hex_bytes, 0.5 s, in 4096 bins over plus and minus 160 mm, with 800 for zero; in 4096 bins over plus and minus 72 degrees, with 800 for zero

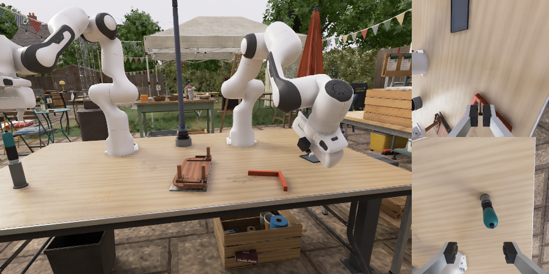R -725 107 782, 0 100 -4, -100 1 7, 62. L 367 254 740, 7 80 59, 31 55 -78, 6. Camera 380, -1 25 97, 100 3 0

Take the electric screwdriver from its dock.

7FE84A87F7FC7D081A38B2BE8286177867F5B04FFB
